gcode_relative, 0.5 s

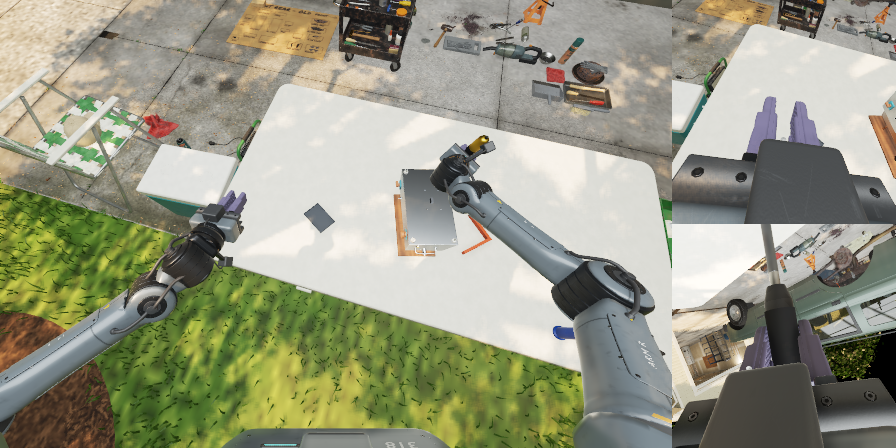R 704 -402 1102, 67 -57 -47, 71 68 18, 30. L 506 247 1187, 89 -16 -42, -18 -98 0, 18. Base. Head 0 69. Camera 216 0 1758, 36 0 -93, 0 -100 0

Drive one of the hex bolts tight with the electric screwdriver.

T1 G91 G1 X20.1 Y1.8 Z14.1 A-3.3 B7.4 C-0.2 S0.4
